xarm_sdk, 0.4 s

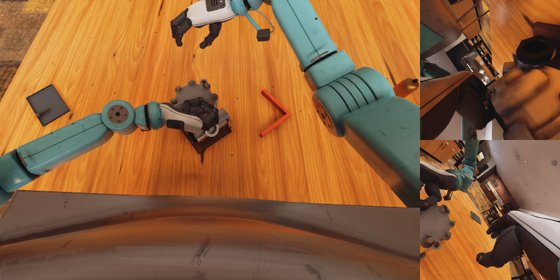R 559 69 221, 14 40 -91, -22 90 37, 48, tips 15 16 124, 21 78 125, 4 79 125. L 415 8 157, 77 -61 -19, 63 78 1, 0, tips 18 -39 106, 19 -52 108, 6 -45 64. Base. Head 3 66. Camera 122 3 594, 40 2 -92, 4 -100 0
right.set_servo_cartesian([558.9, 68.8, 220.6, 158.0, 12.4, -171.4])
right.set_gripper_position(423)
right.move_thumb(15.0, 15.8, 124.1)
right.move_index(21.0, 78.3, 125.0)
right.move_middle(4.2, 78.8, 125.3)
left.set_servo_cartesian([415.3, 8.0, 156.7, 178.4, 79.2, 139.7])
left.set_gripper_position(0)
left.move_thumb(18.4, -38.9, 106.0)
left.move_index(19.5, -52.2, 108.4)
left.move_middle(6.4, -44.6, 64.5)
base.move(0.0, 0.0, 0.0)
head.move(2.5, 66.4)

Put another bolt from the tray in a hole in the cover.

right.set_servo_cartesian([558.6, 68.8, 220.7, 158.0, 12.4, -171.3])
right.set_gripper_position(427)
right.move_thumb(15.0, 15.5, 124.1)
right.move_index(21.1, 78.5, 125.0)
right.move_middle(4.3, 79.0, 125.3)
left.set_servo_cartesian([414.9, 8.3, 149.7, 178.5, 79.2, 139.8])
left.move_thumb(20.4, -49.9, 100.1)
left.move_index(21.2, -41.0, 100.4)
left.move_middle(6.4, -45.0, 63.3)
